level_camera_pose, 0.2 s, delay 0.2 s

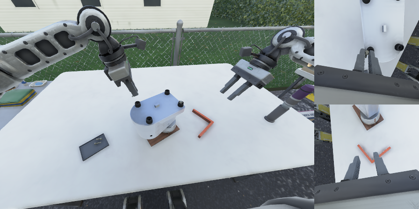R 284 269 330, -48 87 -12, -23 0 97, 34. L -84 240 309, 27 96 8, 24 1 -97, 11. Base. Head -7 45. Camera 492, 0 71 71, 100 0 0
R571567332452587488477500597034 L479560327527596508524501403011 B500500500 E500500

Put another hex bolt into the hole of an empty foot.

R571567332451587488477500597034 L499559336537589525554501416000
